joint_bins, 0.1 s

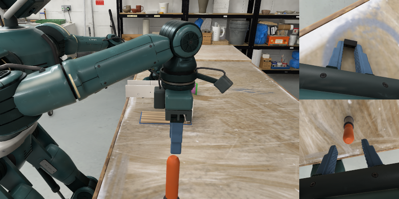R joints 101 48 -83 73 -87 106 25, 536 -336 276, 0 0 -100, 1 -100 0, 50. L joints 81 54 -122 48 -101 87 134, 391 643 20, -49 50 -71, 71 70 0, 23. Torso joints 344. Base. Camera 509 -793 560, -5 92 -39, 100 6 0

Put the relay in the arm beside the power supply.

128 128 128 128 128 128 128 115 133 132 130 133 129 132 124 1 128 128 128 128
